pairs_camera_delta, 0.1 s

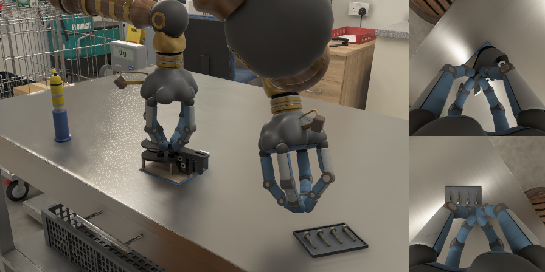R 183 133 829, 12 99 -9, -86 15 49, 2, tips 0 -12 174, 9 -1 173, 0 10 173, -9 -1 172. L -82 11 1033, -3 92 38, -79 -25 55, 24, tips 0 23 177, 20 1 177, 1 -21 178, -17 1 178. Base. Camera 488, 1 -93 -37

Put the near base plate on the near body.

R: position x=+0 y=+0 z=+0 grip=-2 thumb thumb_x=+0 thumb_y=+13 thumb_z=-9 index index_x=-21 index_y=+1 index_z=-15 middle middle_x=+0 middle_y=-22 middle_z=-15 ring ring_x=+20 ring_y=+1 ring_z=-14 | L: position x=+0 y=+0 z=+0 grip=+4 thumb thumb_x=+0 thumb_y=+1 thumb_z=+1 index index_x=+3 index_y=-1 index_z=+2 middle middle_x=-1 middle_y=-4 middle_z=+1 ring ring_x=-6 ring_y=-1 ring_z=+1 | base forward=+0 left=+0 turn_left=+0.0
